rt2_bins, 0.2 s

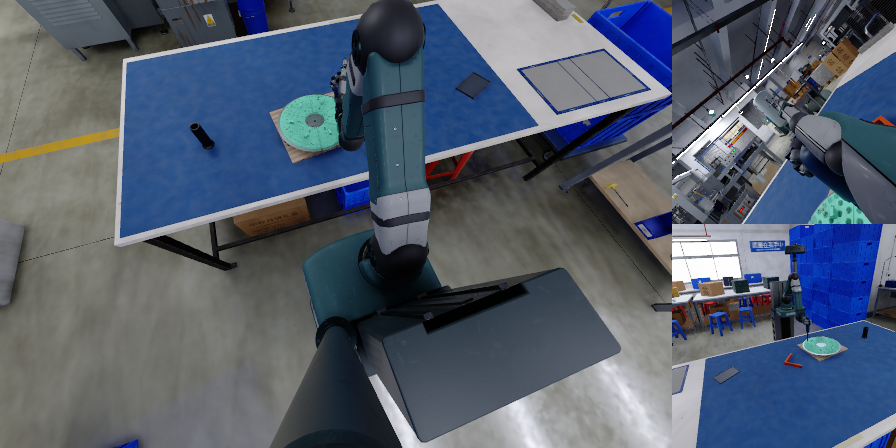R 672 -43 226, 87 50 6, 50 -87 2, 0, tips 66 95 80, 22 43 76, 4 43 77. Base. Camera -7 155 733, 34 -12 -93, -33 -95 0

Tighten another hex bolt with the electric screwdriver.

0 127 128 125 128 128 128 255 128 128 128 128 128 128 128 128 128 128 128 128
